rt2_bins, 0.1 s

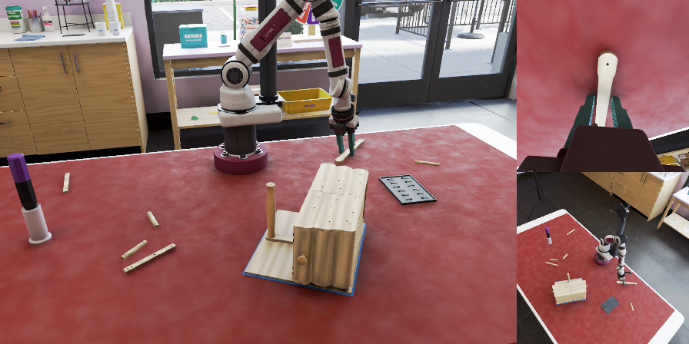R 19 343 16, -25 24 -94, -70 -72 0, 25. Camera 1202 -152 570, -88 15 -45, 18 98 -2

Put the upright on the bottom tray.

0 128 128 127 128 128 128 255
